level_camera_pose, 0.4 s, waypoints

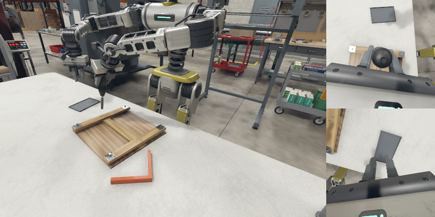R -422 309 846, 0 100 0, -100 0 0, 24. L -256 267 705, -44 80 41, 73 5 68, 36. Base. Camera 481, 2 48 88, 100 -4 0
R395577461500600500400500500024 L436567426456580541573505568036 B500500500

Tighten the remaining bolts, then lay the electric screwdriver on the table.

L444567445479587544593504537025
